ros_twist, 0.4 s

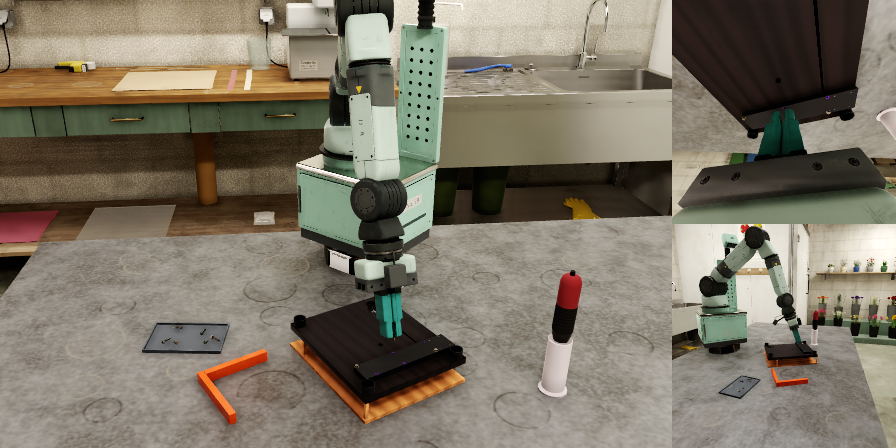R 353 320 102, 19 28 -94, -89 46 -4, 6. Camera 1141 840 712, -71 -58 -40, -63 78 0

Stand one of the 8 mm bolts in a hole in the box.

twist: {linear: {x: -0.002, y: 0.000, z: -0.014}, angular: {x: 0.01, y: -0.01, z: 0.00}}
gripper: {position: 0.000}
